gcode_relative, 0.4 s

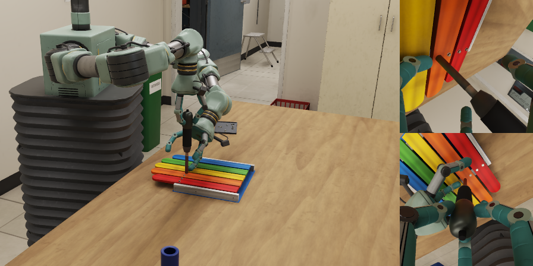R 427 -205 970, 0 -1 -100, -99 -16 0, 28, tips 0 -25 144, 16 10 143, -20 9 143. L 426 -209 844, -38 -72 -59, 63 -66 40, 102, tips 0 60 147, 50 -29 147, -52 -30 147. Base. Camera 621 -1565 1421, -10 94 -34, 99 12 2

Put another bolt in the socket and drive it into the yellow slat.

T1 G91 G1 X-3.1 Y-2.4 Z18.6 A0.0 B0.0 C0.0 S13.3
T1 M100 (index) 0.1 -1.6 -0.4
T1 M100 (middle) 1.6 0.8 -0.7
T2 G91 G1 X1.9 Y3.0 Z4.5 A0.0 B0.0 C0.0 S88.3
T2 M100 (thumb) 0.0 -8.7 -0.6
T2 M100 (index) -8.1 4.9 0.1
T2 M100 (middle) 6.0 3.8 0.5
